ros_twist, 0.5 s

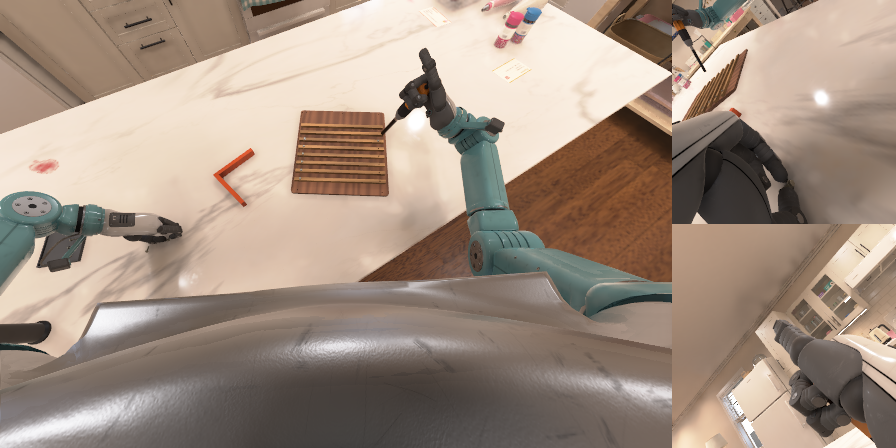R 515 -146 238, -30 94 15, 88 21 43, 0, tips 66 95 79, 22 38 60, 5 35 56. L 349 412 -5, 2 -6 -100, -22 97 -6, 2, tips 18 -35 106, 18 -59 108, 6 -44 74. Base. Head -4 68. Camera 135 -4 550, 37 -3 -93, -7 -100 0

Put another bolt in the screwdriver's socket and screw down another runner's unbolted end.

right_twist: {linear: {x: 0.000, y: 0.000, z: 0.000}, angular: {x: 0.00, y: 0.00, z: 0.00}}
right_gripper: {position: 0.000}
right_thumb: {thumb_x: 0.000, thumb_y: 0.000, thumb_z: 0.000}
right_index: {index_x: 0.000, index_y: 0.000, index_z: 0.000}
right_middle: {middle_x: 0.000, middle_y: 0.000, middle_z: 0.000}
left_twist: {linear: {x: 0.001, y: 0.000, z: -0.001}, angular: {x: 0.00, y: 0.00, z: 0.00}}
left_gripper: {position: 0.000}
left_thumb: {thumb_x: 0.001, thumb_y: -0.006, thumb_z: 0.001}
left_index: {index_x: 0.003, index_y: 0.010, index_z: 0.000}
left_middle: {middle_x: 0.000, middle_y: 0.000, middle_z: 0.000}
cmd_vel: {linear: {x: 0.000, y: 0.000}, angular: {z: 0.000}}
head: {pan: 0.00, tilt: 0.00}
